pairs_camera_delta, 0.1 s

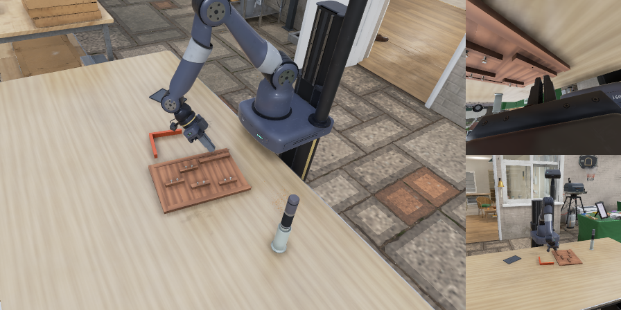R -81 -28 1236, 57 71 40, 12 -56 82, 6. Base. Camera 1641, 8 -73 -68

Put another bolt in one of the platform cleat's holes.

position x=-1 y=+1 z=+3 rotation rx=+0.0 ry=+0.1 rz=+0.1 grip=-6 | base forward=+0 left=+0 turn_left=+0.0
